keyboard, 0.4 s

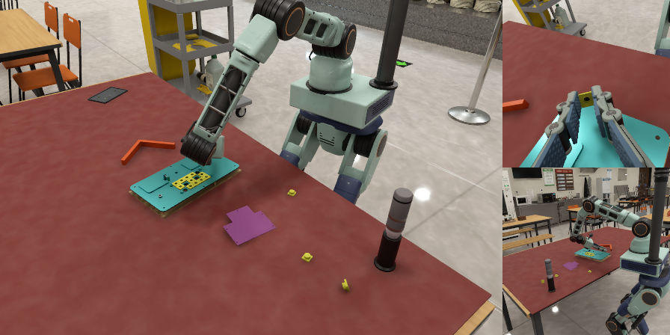R -125 598 1013, 1 48 88, 100 6 -4, 18. Base. Camera 671, 0 56 83, 100 1 0

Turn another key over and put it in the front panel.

> a14 r4 s36 k13 e8 j5 x6
